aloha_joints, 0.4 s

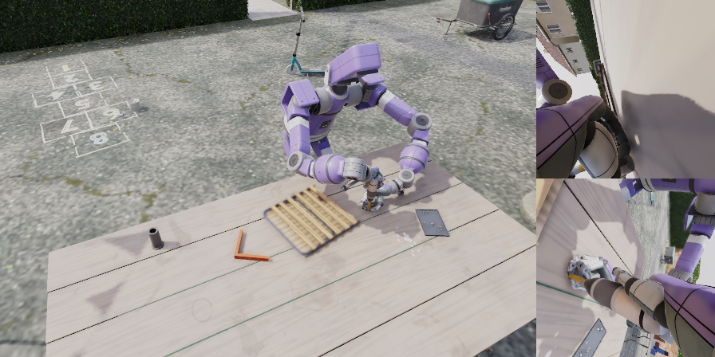R joints 94 27 -28 74 96 -98 -131, 615 -95 170, 54 57 -61, -81 56 -19, 0, tips 70 93 79, 21 42 89, 5 40 76, -13 43 50. L joints 110 24 -107 76 -10 35 4, 563 -99 5, 54 -71 -45, 80 60 0, 0, tips 18 -41 106, 19 -54 108, 7 -45 63, -10 -43 56. Torso joints 304. Base. Camera 1320 -912 1063, -70 31 -64, 42 91 -1
[1.925, 0.420, -1.859, 1.319, -0.181, 0.612, 0.078, 0.00, 0.018, -0.041, 0.106, 0.019, -0.054, 0.108, 0.007, -0.045, 0.063, -0.010, -0.043, 0.056, 1.649, 0.464, -0.484, 1.290, 1.668, -1.705, -2.279, 0.00, 0.070, 0.093, 0.079, 0.021, 0.042, 0.089, 0.005, 0.040, 0.076, -0.013, 0.043, 0.050, 0.304, 0.000, 0.000, 0.000]

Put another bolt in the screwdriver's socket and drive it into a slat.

[1.920, 0.418, -1.858, 1.313, -0.182, 0.614, 0.074, 0.00, 0.018, -0.045, 0.104, 0.020, -0.048, 0.105, 0.007, -0.044, 0.064, -0.010, -0.042, 0.057, 1.703, 0.450, -0.485, 1.252, 1.673, -1.730, -2.264, 0.00, 0.065, 0.095, 0.081, 0.021, 0.040, 0.083, 0.005, 0.041, 0.069, -0.012, 0.046, 0.047, 0.304, 0.000, 0.000, 0.000]
